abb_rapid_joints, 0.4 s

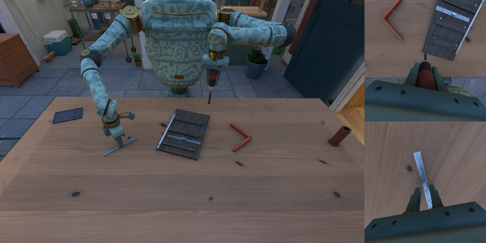R joints 74 36 -83 69 -132 90 -122, 568 -273 36, 0 0 -100, 78 62 0, 24. L joints 100 46 -87 131 131 -113 -71, 364 163 242, 0 0 -100, -22 -97 0, 32. Torso joints 309. Base. Camera 1105 21 690, -72 0 -69, -1 100 1
T_ROB_R: MoveAbsJ [74.4,36.1,-83.4,68.6,-132.1,90.4,-121.8], vmax, fine, tool0;
T_ROB_R: g_MoveTo 23.6;
T_ROB_L: MoveAbsJ [99.9,46.4,-86.9,131.0,130.6,-112.8,-71.2], vmax, fine, tool0;
T_ROB_L: g_MoveTo 31.6;
Set_torso [308.7];
Set_base [0.0,0.0,0.0];

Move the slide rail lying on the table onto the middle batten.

T_ROB_R: MoveAbsJ [72.8,34.8,-83.3,66.1,-132.0,88.2,-122.0], vmax, fine, tool0;
T_ROB_L: MoveAbsJ [100.0,46.4,-86.8,131.0,130.8,-112.8,-71.2], vmax, fine, tool0;
T_ROB_L: g_MoveTo 21.6;
Set_base [0.0,0.1,0.0];
